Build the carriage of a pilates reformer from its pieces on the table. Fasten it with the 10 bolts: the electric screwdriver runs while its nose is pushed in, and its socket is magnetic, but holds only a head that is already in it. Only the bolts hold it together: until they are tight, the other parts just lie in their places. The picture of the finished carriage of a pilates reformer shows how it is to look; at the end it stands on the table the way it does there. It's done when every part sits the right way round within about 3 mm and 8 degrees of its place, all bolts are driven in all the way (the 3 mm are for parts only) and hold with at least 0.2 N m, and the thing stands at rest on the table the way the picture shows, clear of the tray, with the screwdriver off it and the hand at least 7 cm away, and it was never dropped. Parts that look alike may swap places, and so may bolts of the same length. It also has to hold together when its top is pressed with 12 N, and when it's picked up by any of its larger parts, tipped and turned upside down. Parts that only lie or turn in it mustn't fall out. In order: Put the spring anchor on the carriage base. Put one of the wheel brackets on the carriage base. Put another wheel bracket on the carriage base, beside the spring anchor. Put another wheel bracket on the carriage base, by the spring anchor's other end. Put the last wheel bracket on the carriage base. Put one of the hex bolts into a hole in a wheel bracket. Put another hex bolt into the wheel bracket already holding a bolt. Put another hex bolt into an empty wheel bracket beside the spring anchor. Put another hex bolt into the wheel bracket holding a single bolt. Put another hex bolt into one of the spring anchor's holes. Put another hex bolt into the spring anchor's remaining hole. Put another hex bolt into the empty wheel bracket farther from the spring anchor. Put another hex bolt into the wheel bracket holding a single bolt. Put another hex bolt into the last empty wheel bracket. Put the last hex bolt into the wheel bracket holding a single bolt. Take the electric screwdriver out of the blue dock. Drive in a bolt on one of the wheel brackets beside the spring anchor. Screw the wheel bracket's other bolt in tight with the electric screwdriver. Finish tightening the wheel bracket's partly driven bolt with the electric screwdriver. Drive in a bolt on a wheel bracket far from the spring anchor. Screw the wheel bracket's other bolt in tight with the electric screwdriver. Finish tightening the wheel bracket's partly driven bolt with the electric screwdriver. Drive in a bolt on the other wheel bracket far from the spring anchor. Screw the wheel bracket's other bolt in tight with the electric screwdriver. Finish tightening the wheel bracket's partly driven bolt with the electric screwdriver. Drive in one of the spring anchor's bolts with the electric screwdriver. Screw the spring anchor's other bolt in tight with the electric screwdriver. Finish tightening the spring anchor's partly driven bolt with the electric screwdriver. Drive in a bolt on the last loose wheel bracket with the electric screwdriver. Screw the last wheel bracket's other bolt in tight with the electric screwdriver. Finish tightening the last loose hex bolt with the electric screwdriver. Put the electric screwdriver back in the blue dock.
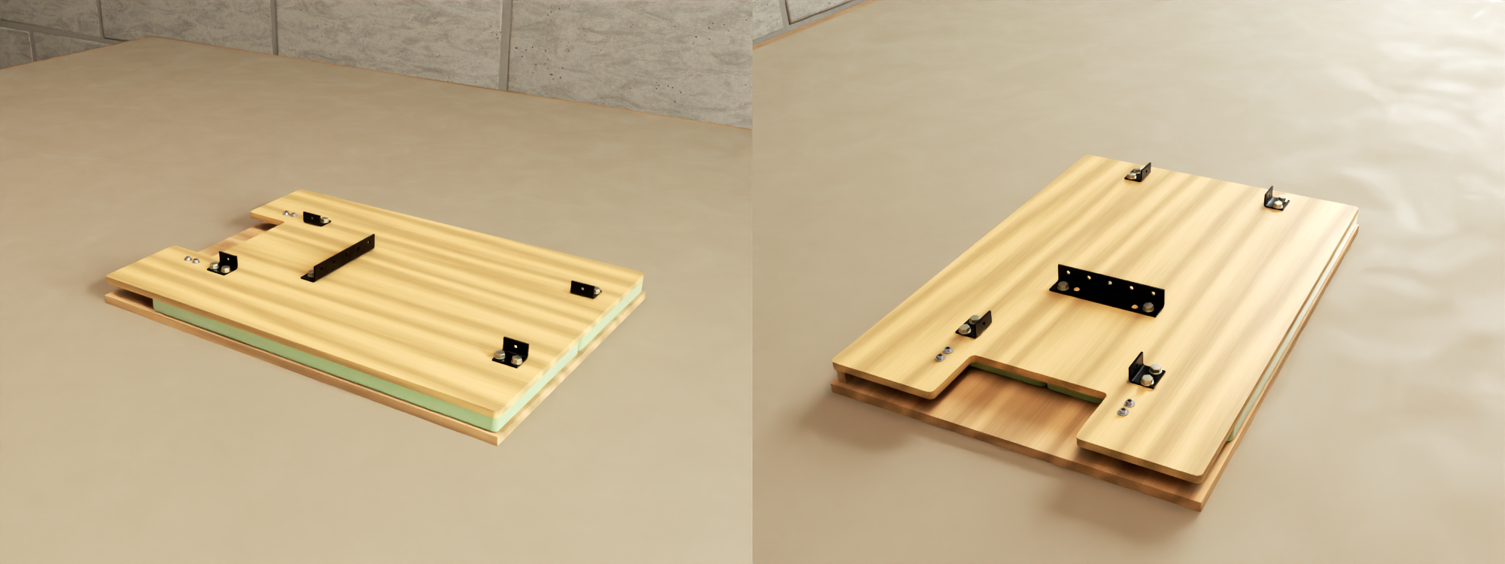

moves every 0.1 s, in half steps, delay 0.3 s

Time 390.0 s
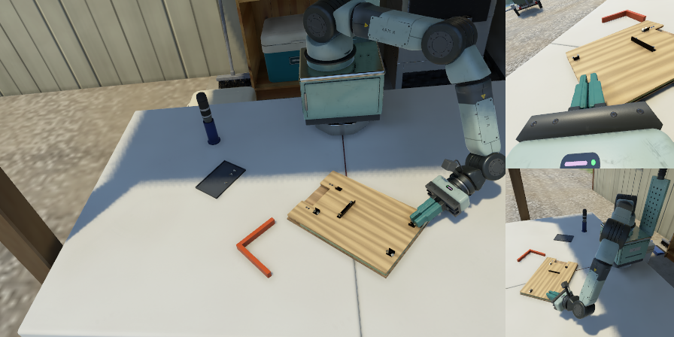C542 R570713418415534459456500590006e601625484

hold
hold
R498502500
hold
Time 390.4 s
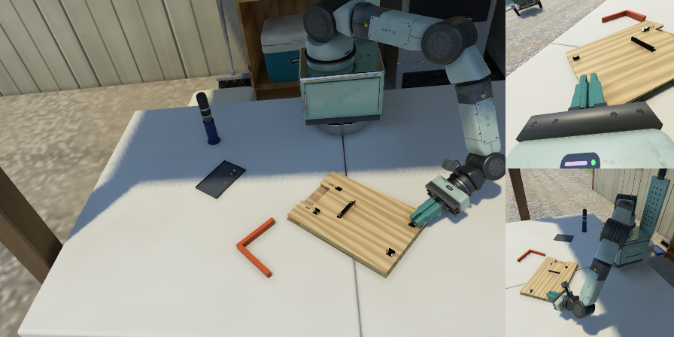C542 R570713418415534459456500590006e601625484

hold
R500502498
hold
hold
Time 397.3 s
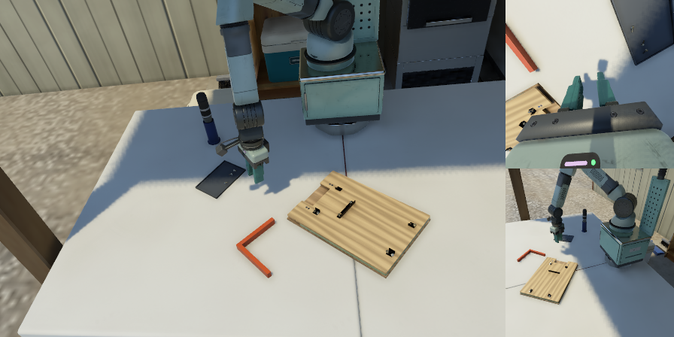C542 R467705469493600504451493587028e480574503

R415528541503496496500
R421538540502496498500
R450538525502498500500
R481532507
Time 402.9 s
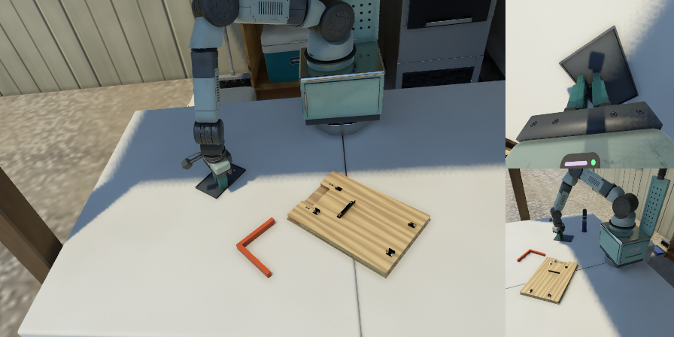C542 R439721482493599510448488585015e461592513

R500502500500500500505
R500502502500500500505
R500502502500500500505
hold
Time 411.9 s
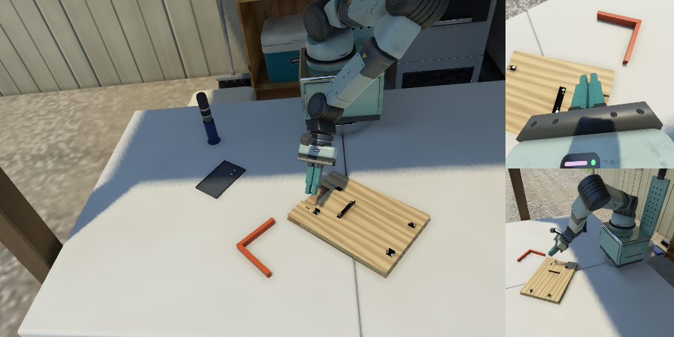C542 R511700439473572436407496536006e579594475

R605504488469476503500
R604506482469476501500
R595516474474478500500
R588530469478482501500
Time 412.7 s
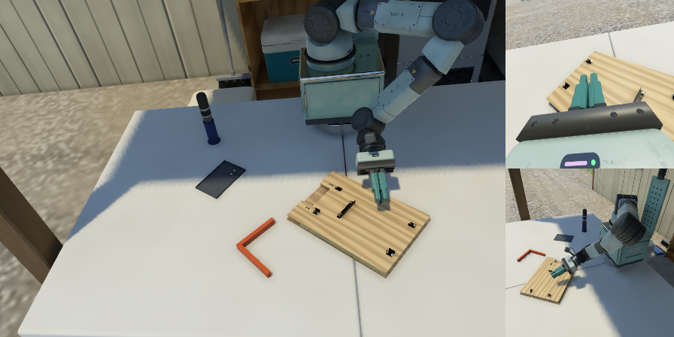C542 R555703428497537407400499502006e610621493

hold
hold
hold
hold
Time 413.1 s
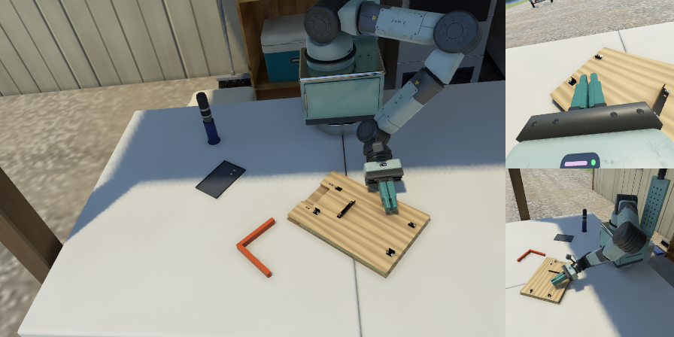C542 R558709427500534406400500500006e611628494

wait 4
R507500493
R528502478e500486500
R541504468
R546504467
R539508474
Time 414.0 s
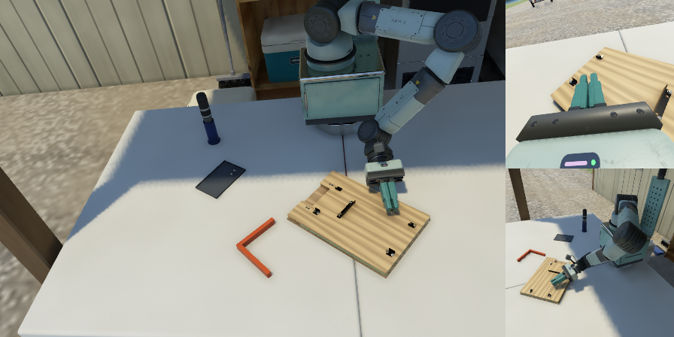C542 R560709426500534406400500500006e611627494

R525512484
R511512492
R505508497
R500506500
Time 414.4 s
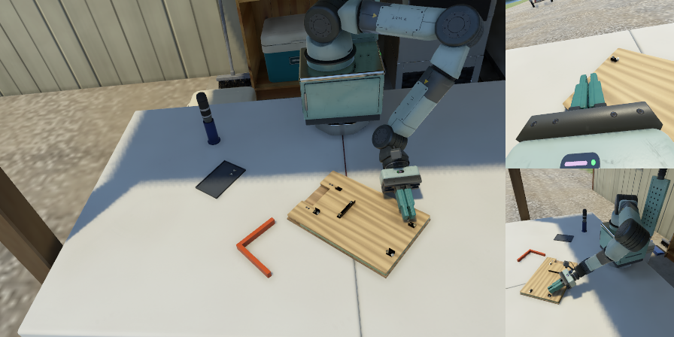C542 R568710419500534406400500500006e612625496

R500506500
hold
hold
hold
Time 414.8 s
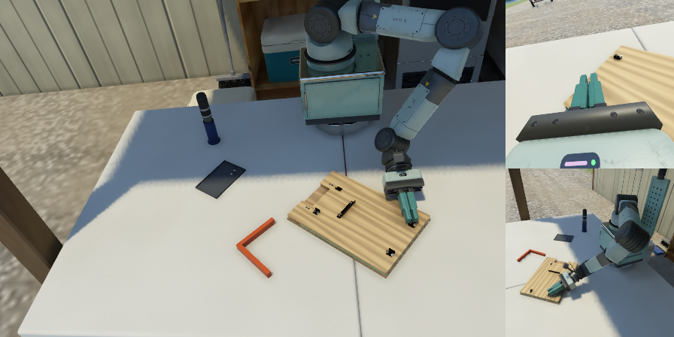C542 R569712418500534406400500500006e612626496

hold
hold
hold
hold
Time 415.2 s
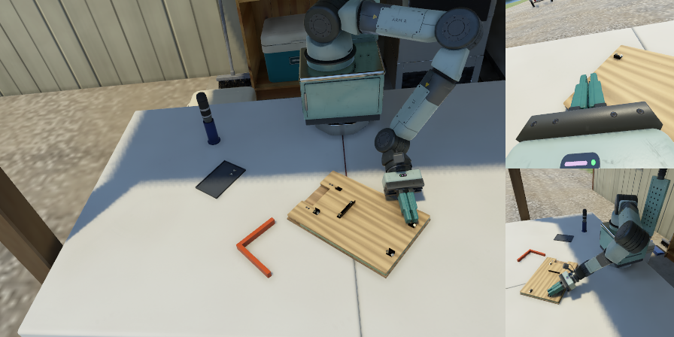C542 R569712418500534406400500500006e612626496

hold
hold
R502502502
R501502504
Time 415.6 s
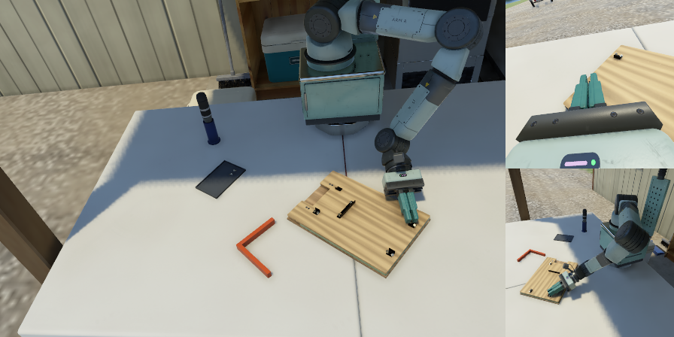C542 R569712418500534406400500500006e612626496

R501504504
hold
hold
hold
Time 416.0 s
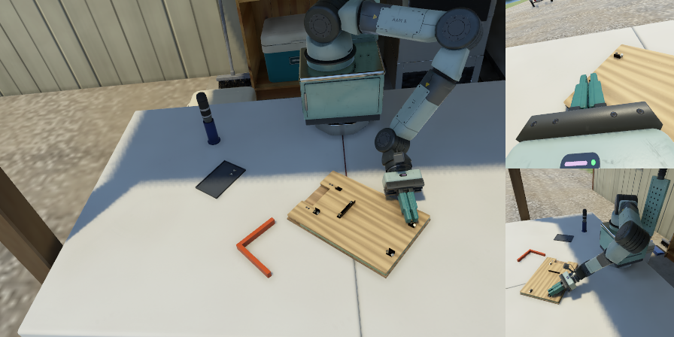C542 R570712419500534406400500500006e612627496

hold
hold
hold
hold
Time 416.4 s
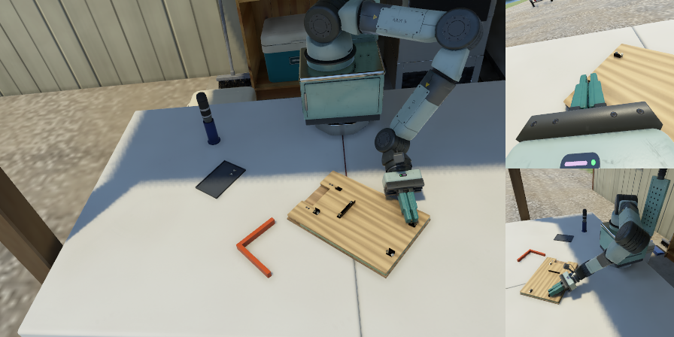C542 R570713419500534406400500500006e612627496

hold
hold
hold
hold
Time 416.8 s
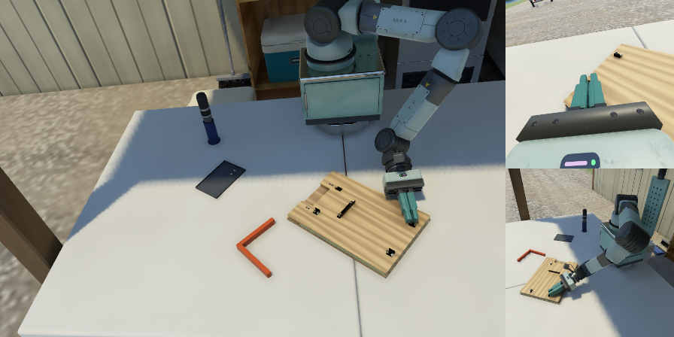C542 R570713419500534406400500500006e612627496

hold
hold
hold
hold
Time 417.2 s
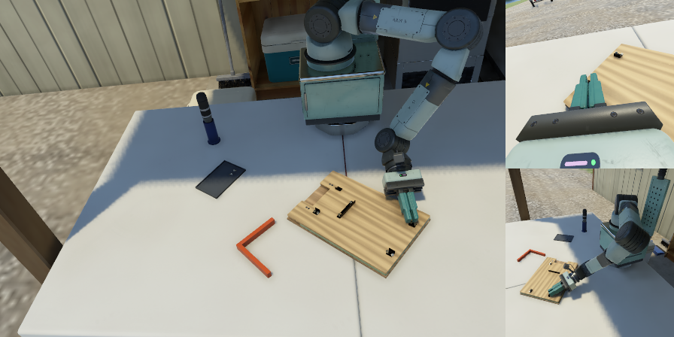C542 R570713419500534406400500500006e612627496

hold
hold
hold
hold
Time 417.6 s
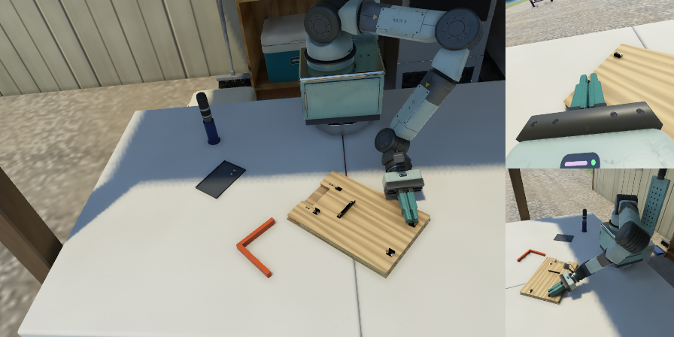C542 R570713419500534406400500500006e612627496

hold
hold
hold
hold
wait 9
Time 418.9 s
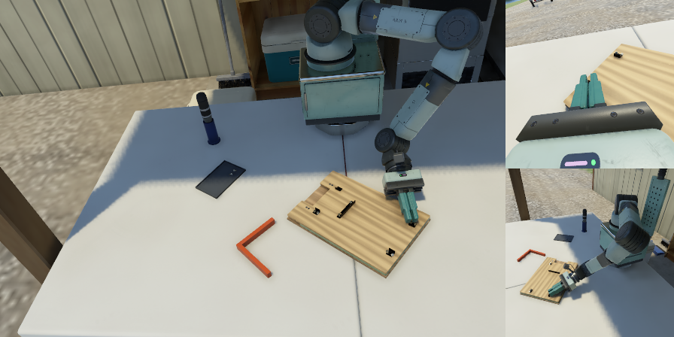C542 R570713419500534406400500500006e612627496

hold
hold
hold
hold
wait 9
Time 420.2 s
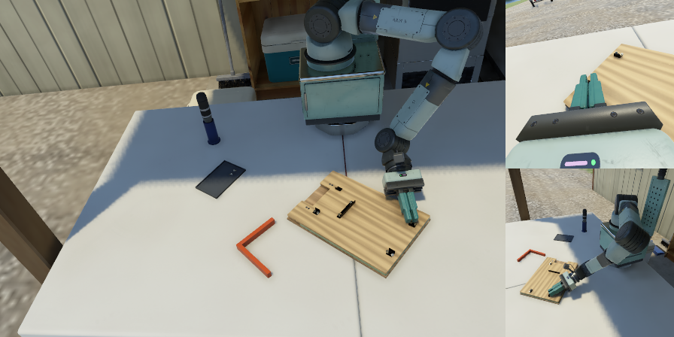C542 R570713419500534406400500500006e612627496

hold
hold
R500500500498500498514
R500500500498500498503
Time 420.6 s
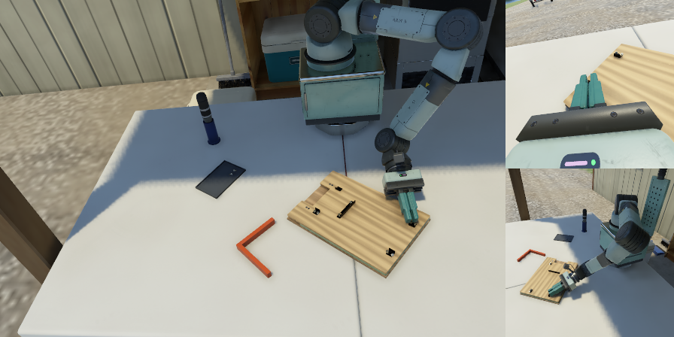C542 R570713419500534406400500500006e612627496

R500498500500500500500
R500492500500500500496
R500486500
R498476502
R498468502502500500497
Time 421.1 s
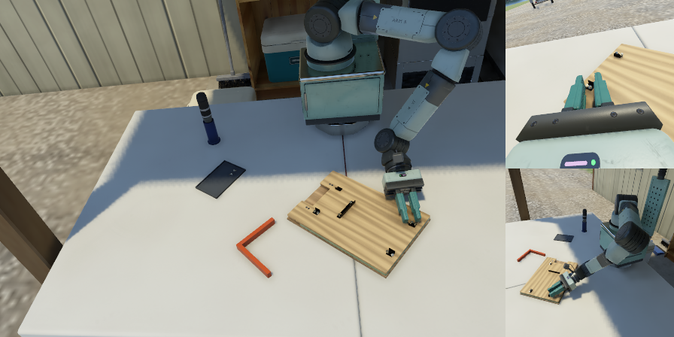C542 R570712419500533406400500500012e612627496

R495468503506500501496
R493472505514500500500
R491486507532502501497e471414481
R484498512546502501497
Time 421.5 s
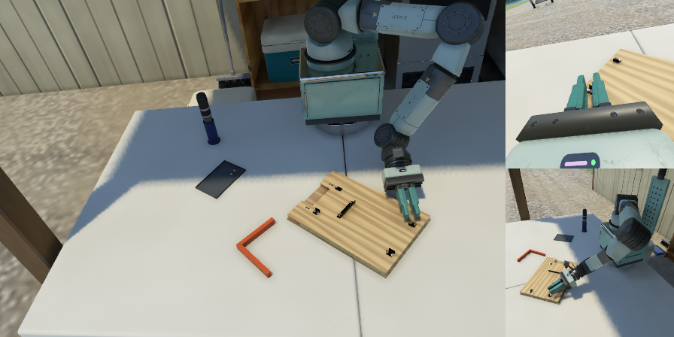C542 R569708419500534406400501500015e613622497

R475500520555500500500
R461498530555500498497
R445500542553506498500
R427500551553512500500
